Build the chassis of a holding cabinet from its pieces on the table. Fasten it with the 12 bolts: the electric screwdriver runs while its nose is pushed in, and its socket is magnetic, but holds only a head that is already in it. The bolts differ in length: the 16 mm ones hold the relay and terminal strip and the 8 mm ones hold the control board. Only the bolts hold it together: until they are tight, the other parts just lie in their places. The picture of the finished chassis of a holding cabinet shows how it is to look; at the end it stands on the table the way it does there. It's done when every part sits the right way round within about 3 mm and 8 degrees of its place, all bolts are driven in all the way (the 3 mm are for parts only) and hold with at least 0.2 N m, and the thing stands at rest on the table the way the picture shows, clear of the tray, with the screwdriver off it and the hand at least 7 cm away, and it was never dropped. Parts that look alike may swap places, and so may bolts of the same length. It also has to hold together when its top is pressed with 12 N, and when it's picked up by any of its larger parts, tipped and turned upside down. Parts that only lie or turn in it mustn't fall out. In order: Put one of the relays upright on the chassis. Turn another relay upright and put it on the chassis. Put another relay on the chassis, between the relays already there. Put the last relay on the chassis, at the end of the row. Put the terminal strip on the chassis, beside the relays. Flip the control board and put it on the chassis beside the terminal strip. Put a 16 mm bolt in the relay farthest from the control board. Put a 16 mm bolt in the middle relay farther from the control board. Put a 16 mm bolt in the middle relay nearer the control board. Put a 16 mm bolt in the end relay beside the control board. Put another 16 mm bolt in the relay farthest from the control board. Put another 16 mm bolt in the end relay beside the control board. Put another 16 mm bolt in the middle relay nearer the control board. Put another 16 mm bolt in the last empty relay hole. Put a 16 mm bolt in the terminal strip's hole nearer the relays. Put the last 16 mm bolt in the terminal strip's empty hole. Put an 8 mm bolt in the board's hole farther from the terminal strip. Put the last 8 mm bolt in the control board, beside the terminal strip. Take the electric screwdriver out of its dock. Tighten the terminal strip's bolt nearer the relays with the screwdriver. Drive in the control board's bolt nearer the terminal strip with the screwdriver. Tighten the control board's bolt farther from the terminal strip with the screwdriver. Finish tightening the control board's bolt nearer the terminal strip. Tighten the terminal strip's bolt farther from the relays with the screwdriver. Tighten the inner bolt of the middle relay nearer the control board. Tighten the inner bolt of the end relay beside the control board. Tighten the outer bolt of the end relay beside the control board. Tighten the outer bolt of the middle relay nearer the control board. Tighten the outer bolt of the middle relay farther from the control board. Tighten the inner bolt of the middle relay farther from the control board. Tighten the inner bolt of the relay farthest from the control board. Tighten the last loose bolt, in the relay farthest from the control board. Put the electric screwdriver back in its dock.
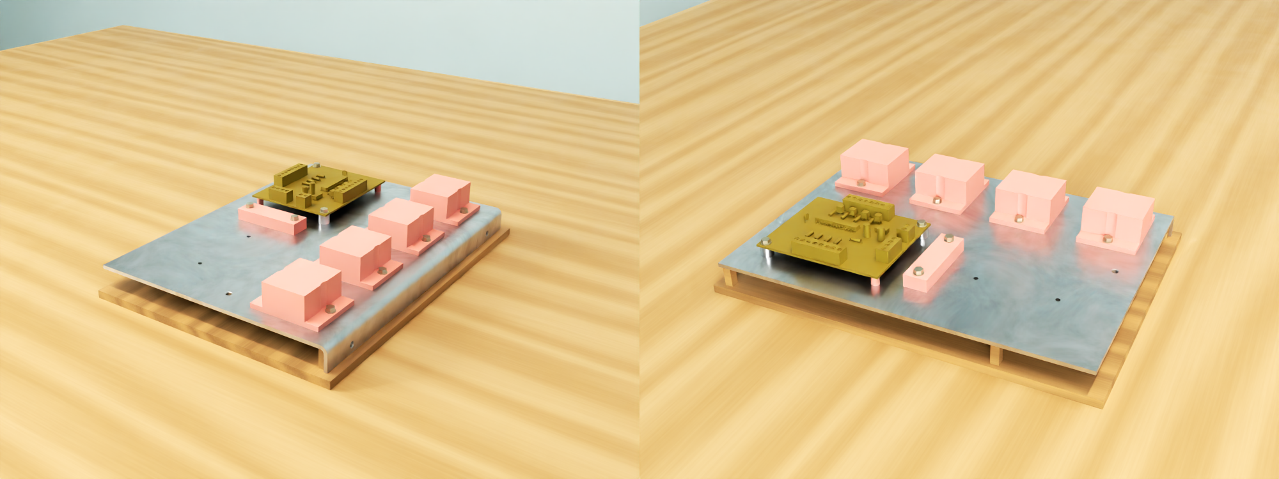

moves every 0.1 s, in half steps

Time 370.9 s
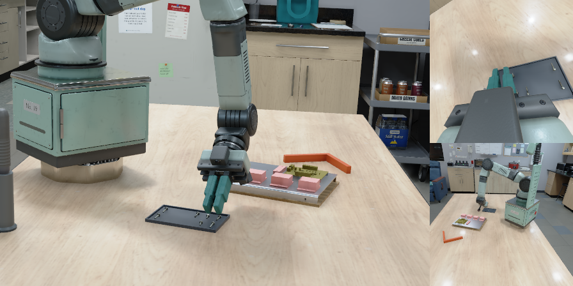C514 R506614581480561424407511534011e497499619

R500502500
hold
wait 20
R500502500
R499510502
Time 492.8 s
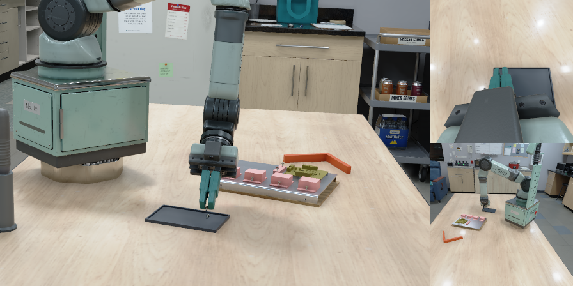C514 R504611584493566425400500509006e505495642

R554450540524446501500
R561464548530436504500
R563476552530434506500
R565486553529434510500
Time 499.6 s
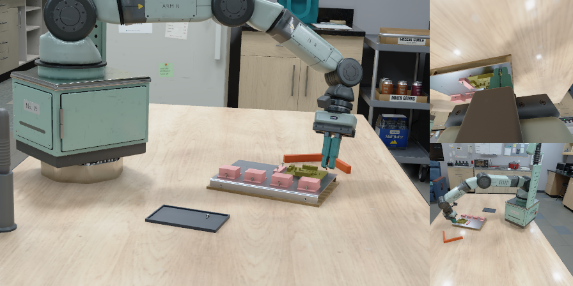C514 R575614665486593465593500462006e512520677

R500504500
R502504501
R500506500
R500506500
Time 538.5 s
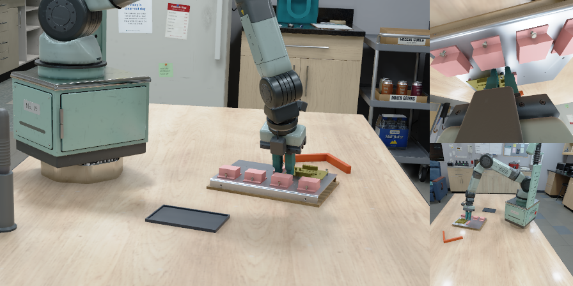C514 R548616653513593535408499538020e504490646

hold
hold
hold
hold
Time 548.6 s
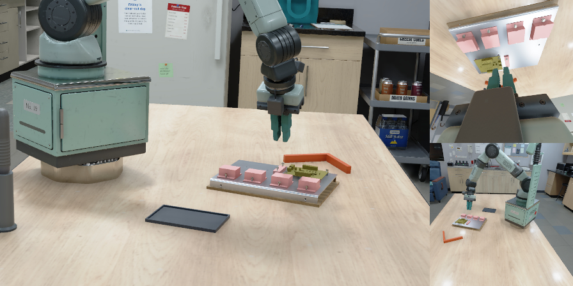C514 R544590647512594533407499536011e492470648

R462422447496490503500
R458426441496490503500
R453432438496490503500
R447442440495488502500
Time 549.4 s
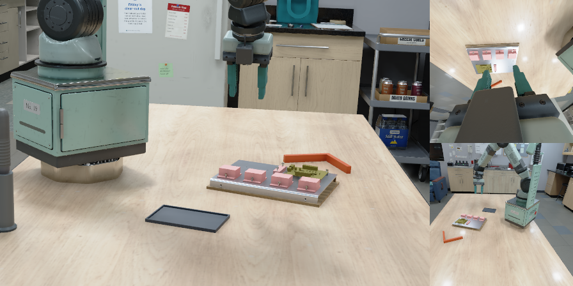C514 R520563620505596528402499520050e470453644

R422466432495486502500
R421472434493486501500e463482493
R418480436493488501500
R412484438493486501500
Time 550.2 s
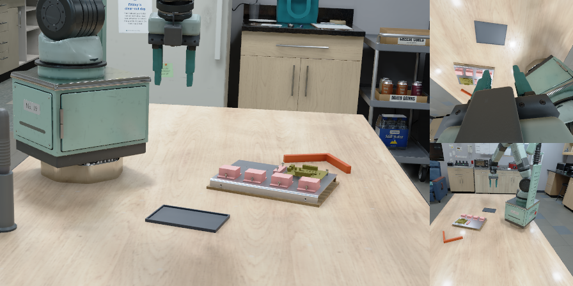C514 R482555593500598518400500500050e453445638

R409498450493486501500
R407498453493486501500
R407500458493486501500
R404500463494486499500
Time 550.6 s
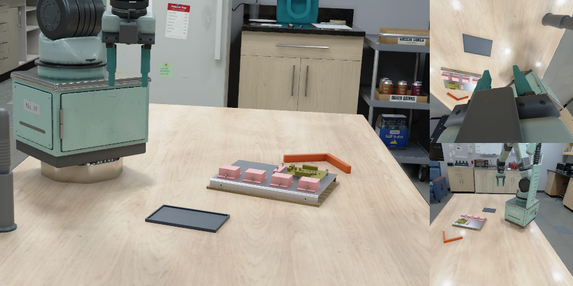C514 R461554583498599513401500489050e446444636

R403500467494486499500
R403502467493486501500
R402502469491486500500
R401500470492486498500
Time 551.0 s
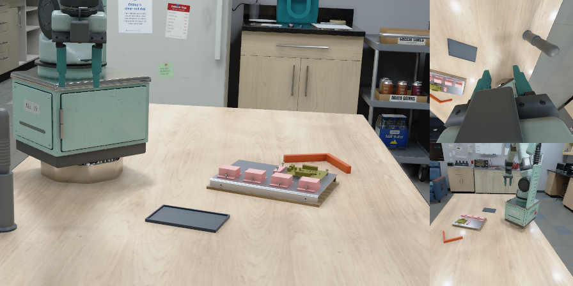C514 R439555576498600508402500478050e439443633

R403500476492486498500
R399502478494484499500
R402508482494484499500
R404518486492486498500
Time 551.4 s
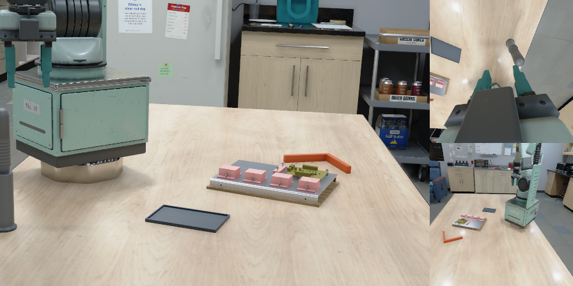C514 R418555571499600503406500467050e432443630

R437542491495490497500
R470560496
R490552497
R496534498499500502500
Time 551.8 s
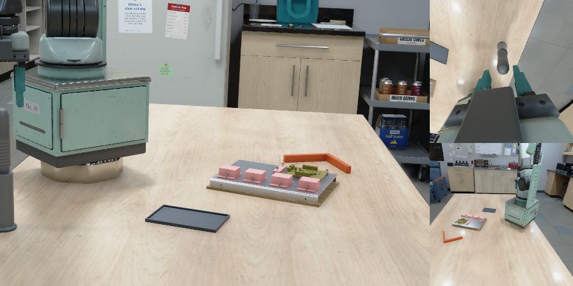C514 R408566570501600501407501463050e429447621

R500516500
hold
hold
hold
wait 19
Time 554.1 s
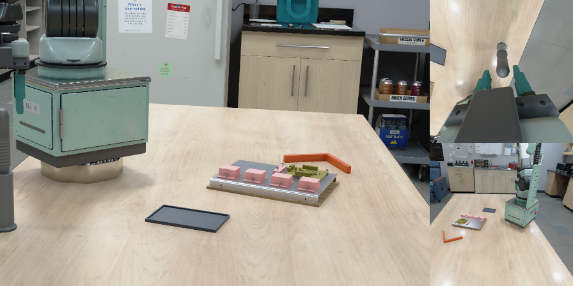C514 R409568570500600500407500463050e429447619

R498516499
R496534498
R498542499
R498542499
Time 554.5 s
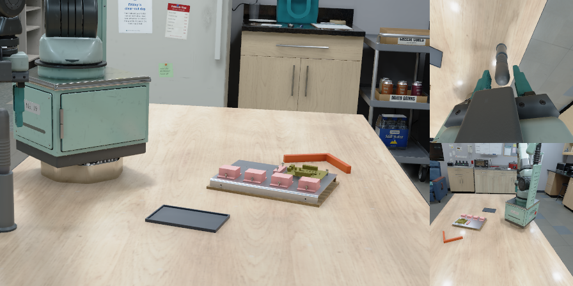C514 R408575570500600500407500463050e429450615

R498544499
R500542500
R500530500
R500516500500500500460
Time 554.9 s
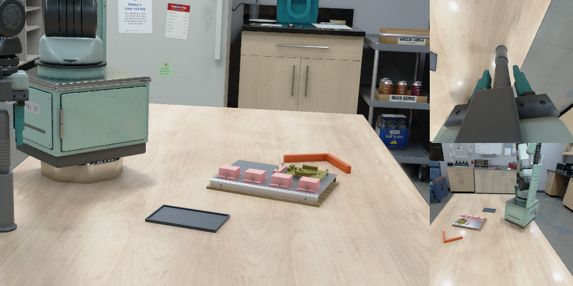C514 R408583570500600500407500463050e427454608

R500506500500500500460
R500500500500500500460
R500500500
R500500500500500500465
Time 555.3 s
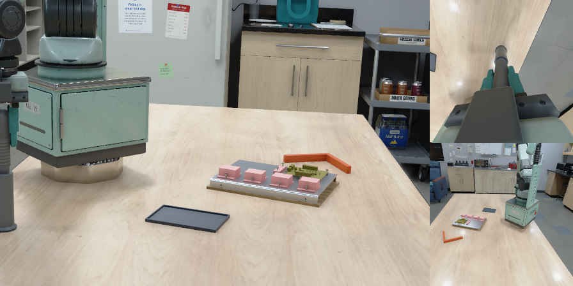C514 R408583570500600500407500463031e427455608

hold
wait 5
Re481498502
hold
hold
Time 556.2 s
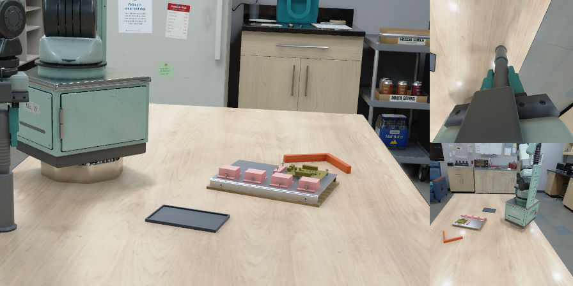C514 R408583570500600500407500463031e425454608

hold
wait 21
R500498500
R502484501
R502464501
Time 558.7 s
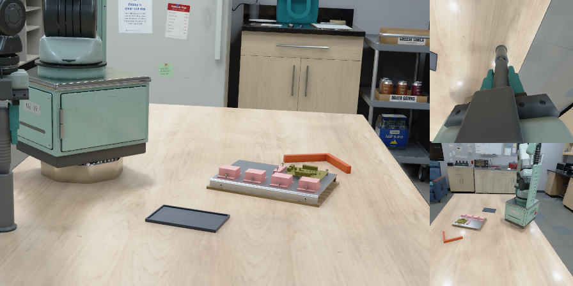C514 R408581570500600500407500463031e425453609

R500442500
R498424499
R497406501
R504396502
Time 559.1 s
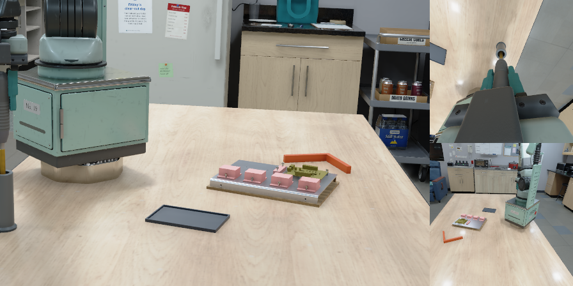C514 R408563570500600500407500463031e427446621

R529408505
R557432506
R583460513
R599484516
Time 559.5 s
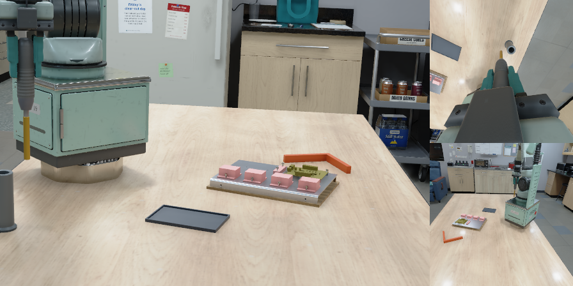C514 R422550572500600500407500463031e428441635

R608496525
R607498531
R608498534500502500500
R603500536
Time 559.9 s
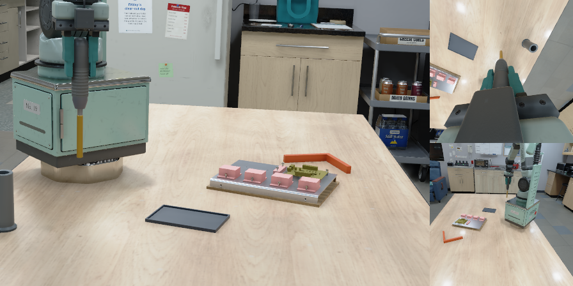C514 R446550579499600500407499464031e432440640

R602500542
R595498543
R597498547
R599500548
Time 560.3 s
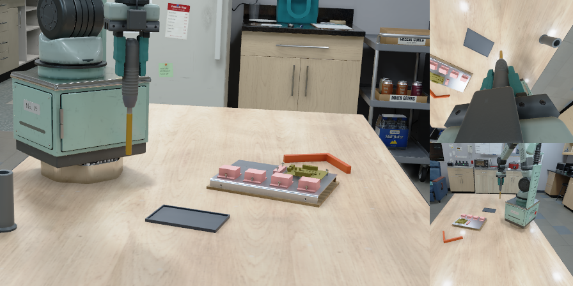C514 R468550589499600500407499464031e437440643

R600500550501502498500
R595498552
R594498558
R588500560
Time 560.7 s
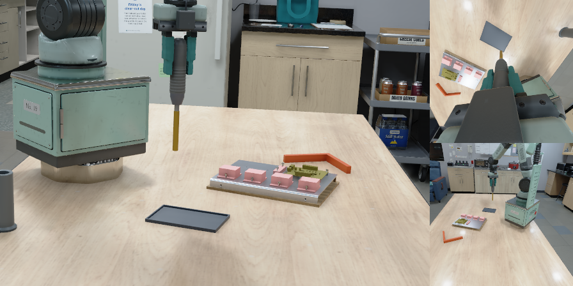C514 R489551601500600500406500465031e443441645

R585502563
R585500563
R585498567
R582498568501502498500
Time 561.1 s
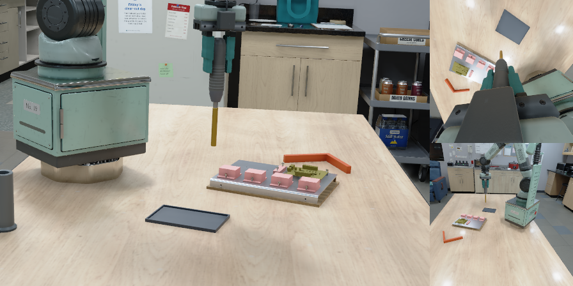C514 R506551613500600500406500465031e451442647

R580498572
R579498575
R575498578498500499500
R570500580
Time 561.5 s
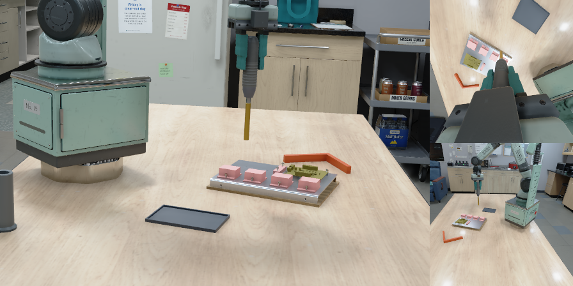C514 R525551632500600500406500466031e460445651

R568508583
R566516587
R560528586
R554538585501502498500
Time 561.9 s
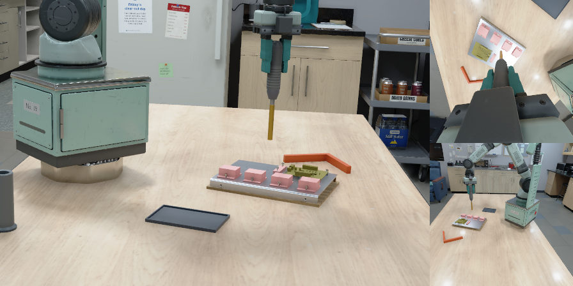C514 R539556650500600499406500466031e470451657

R539550569
R528554547
R516546526
R506532510
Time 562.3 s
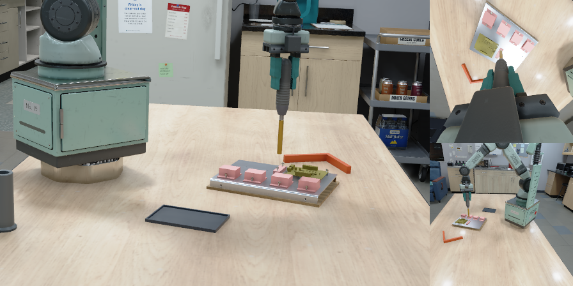C514 R545566660501600500406501467031e480457661

R499516502
hold
hold
hold
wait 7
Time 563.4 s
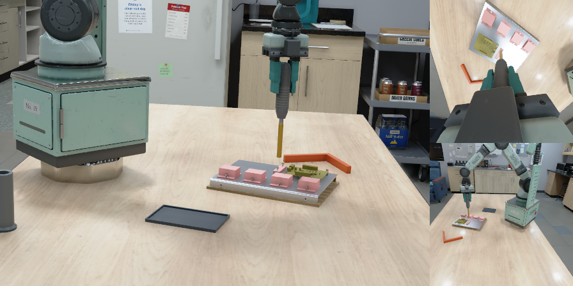C514 R544568660501600500406501467031e481458661

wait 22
R500506500502500501500
R500516500504500502500
R500520500
R500520500
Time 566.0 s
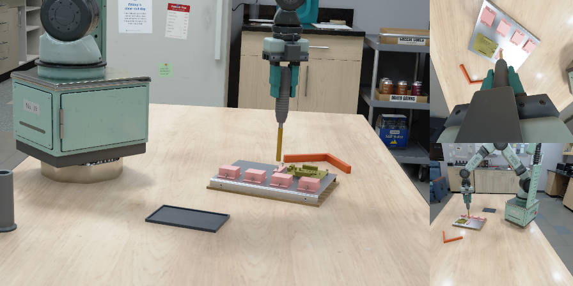C514 R545571660500600501406501467031e482459660

R498516499
R498510499
R500506500
R500506500
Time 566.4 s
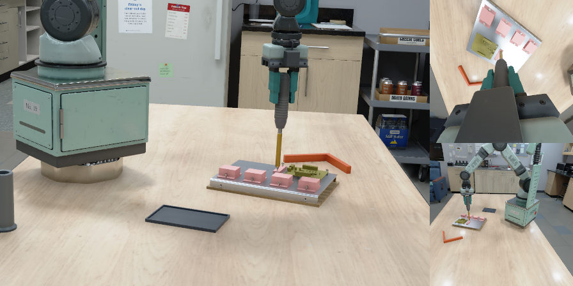C514 R544574660500600501406501467031e484460660

hold
R500502500
hold
hold
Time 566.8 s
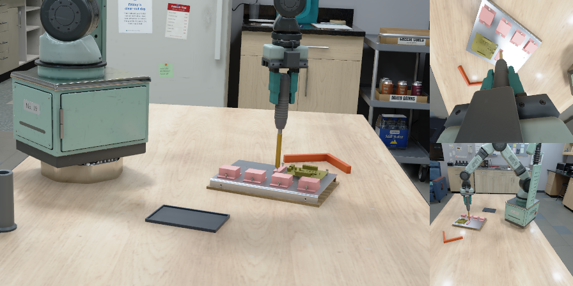C514 R544574660500600502406500467031e484461660

R500502500500500500500
R500504500
R500508500
R500508500
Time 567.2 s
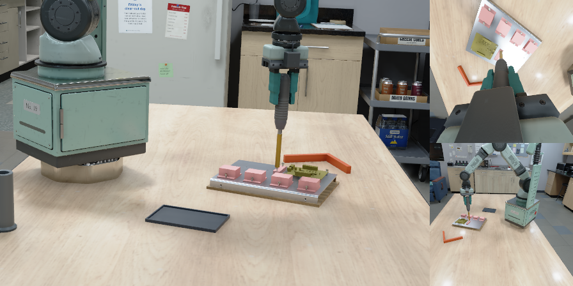C514 R544574660500600502406500467031e484461660

R500506500
R500506500
R500508500
hold
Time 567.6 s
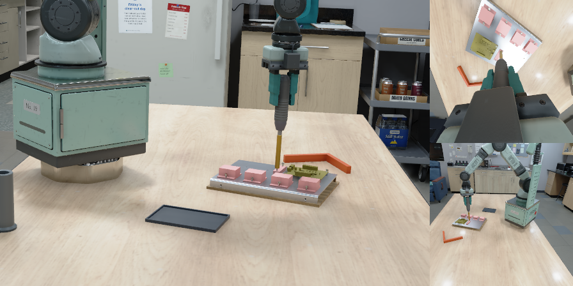C514 R544575660499600502406500466031e484461660

hold
hold
R500506500
R500508500
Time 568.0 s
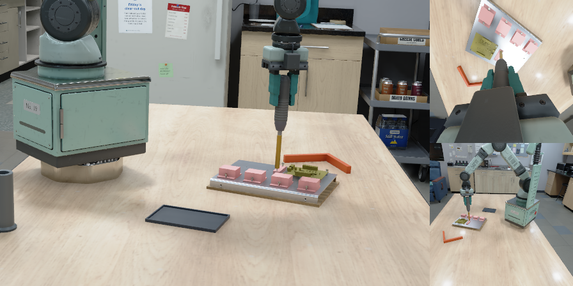C514 R544575660499600502406500466031e485461660

hold
hold
hold
R500506500
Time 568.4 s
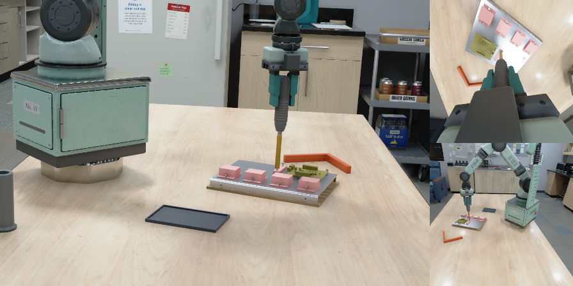C514 R544575660499600502406500466031e485461660

hold
R500506500
hold
R500506500
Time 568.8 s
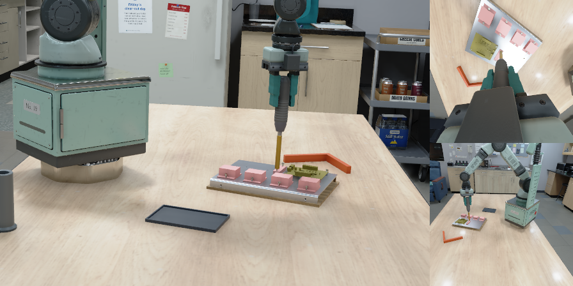C514 R544576660499600502406500466031e485462660

hold
R500508500
hold
hold
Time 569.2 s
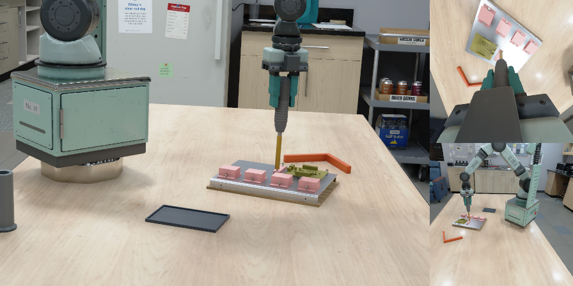C514 R544576660499600502406500466031e485462660

hold
hold
hold
hold
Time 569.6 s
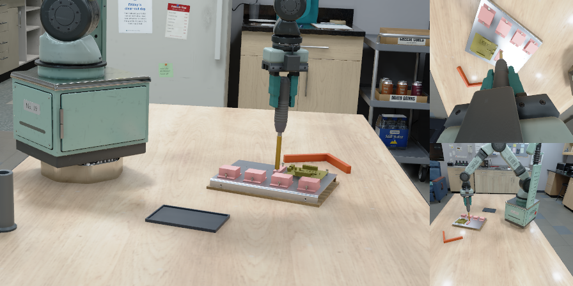C514 R544576660499600502406500466031e485462660

R500506500
R500508500
hold
hold
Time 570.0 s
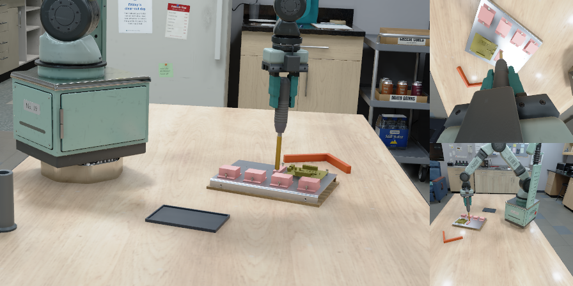C514 R544576660499600502406500466031e485462660

hold
hold
hold
hold
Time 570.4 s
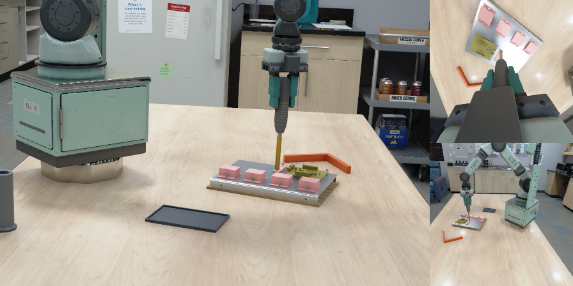C514 R544576660499600502406500466031e485462660

R500508500
hold
hold
hold
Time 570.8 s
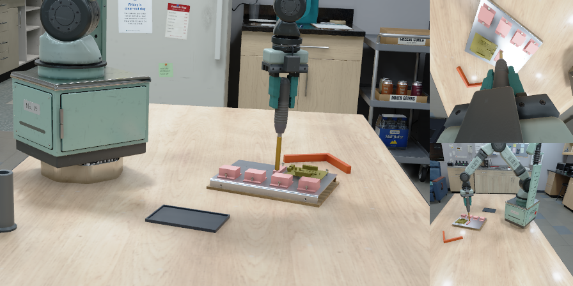C514 R544577660499600502406500466031e485462660

hold
hold
hold
R500508500
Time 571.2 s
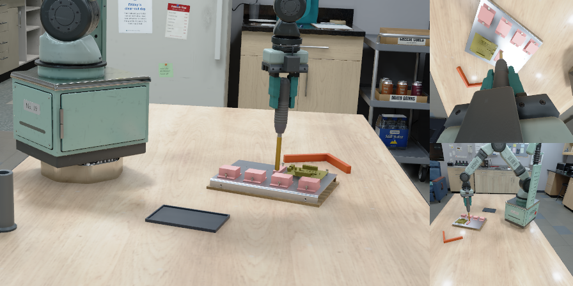C514 R544577660499600502406500466031e485462660

hold
hold
hold
hold
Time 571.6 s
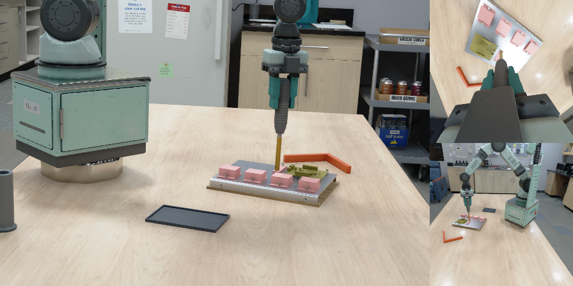C514 R544577660499600502406500466031e485462660

hold
hold
hold
hold
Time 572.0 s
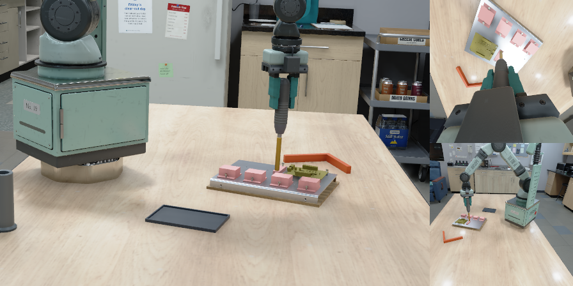C514 R544577660499600502406500465031e485462660

hold
R500506500
R500496500
R500470500
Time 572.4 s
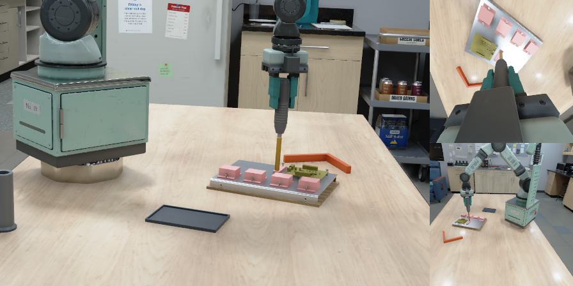C514 R544576660499600502406500466031e485462660

R500456500
R500468500
hold
R500498500
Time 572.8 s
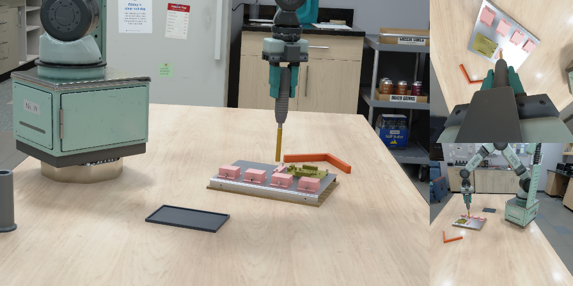C514 R544571660500600502406500467031e482459660

hold
Re502500523
hold
hold
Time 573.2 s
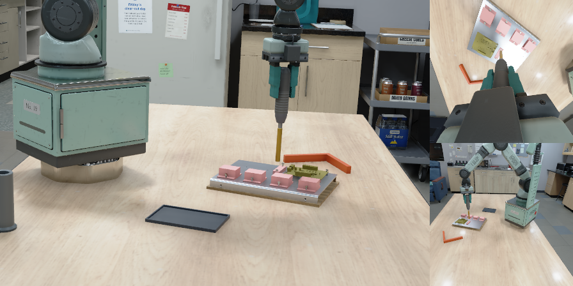C514 R544571660500600502406500466031e482459663

hold
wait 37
R504492497
R508488493
R518488482498500499500
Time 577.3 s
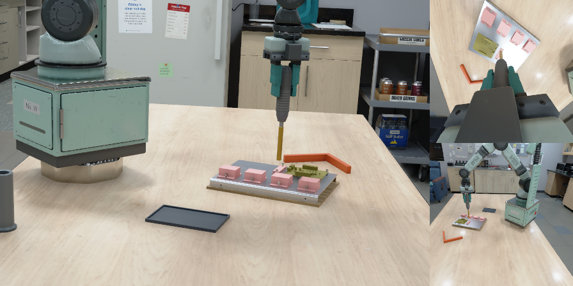C514 R545569659500600502406500467031e482459663

R524492474
R522494478
R517496484498500499500
hold
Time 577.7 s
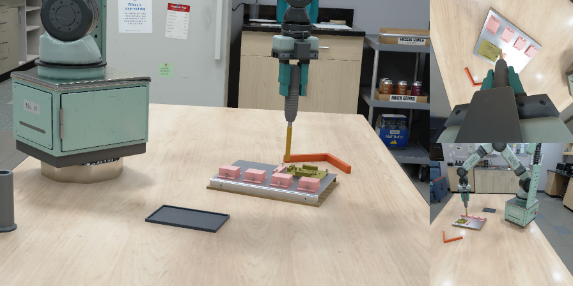C514 R550568654500600500406500467031e484461661

hold
hold
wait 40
R502502501499500502500
R509512513496500509500
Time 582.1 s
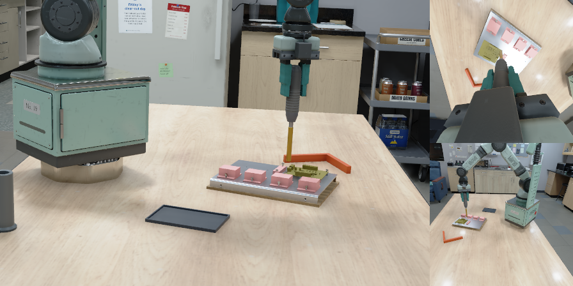C514 R550569654500600500406500467031e485461661

R517520524491500513500
R520522523490500515500
R517520515491500513500
R512516508
